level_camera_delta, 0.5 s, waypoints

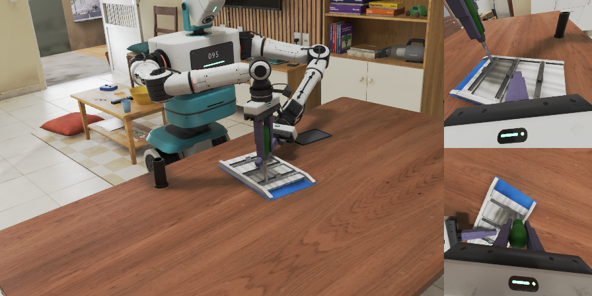R 89 594 1373, 1 100 0, -61 1 -79, 35. L 76 693 1502, -54 46 -70, -79 1 61, 0. Base. Camera 722, -3 39 92, 100 7 0

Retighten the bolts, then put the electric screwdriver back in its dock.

R501505499500500501465 L500504500501500500500 B500500500
